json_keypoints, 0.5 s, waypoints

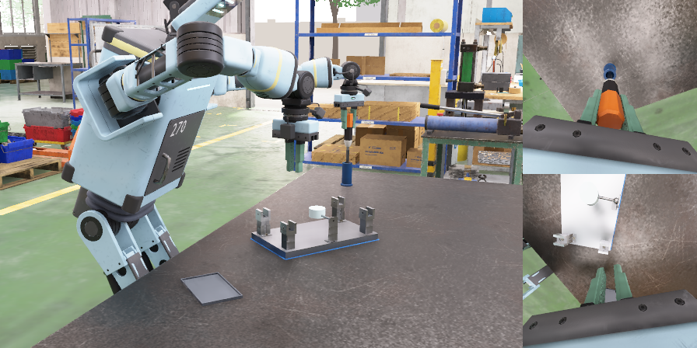R 469 -151 242, 0 -1 -100, 94 -35 0, 15. L 494 668 236, 1 -1 -100, -69 -72 0, 30. Base. Camera 789 -1570 558, -27 94 -22, 96 28 0
{"right": {"points": [469.8, -150.6, 362.3, 452.7, -145.0, 242.4, 485.8, -157.5, 242.3]}, "left": {"points": [493.2, 668.7, 356.2, 476.9, 649.8, 236.2, 511.3, 685.9, 236.2]}, "base": [0.0, 0.0, 0.000]}

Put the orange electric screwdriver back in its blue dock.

{"right": {"points": [469.7, -150.8, 363.1, 452.8, -145.0, 243.2, 485.9, -157.5, 243.1]}, "left": {"points": [493.6, 667.6, 294.0, 487.7, 659.3, 174.0, 501.5, 673.8, 174.0]}}
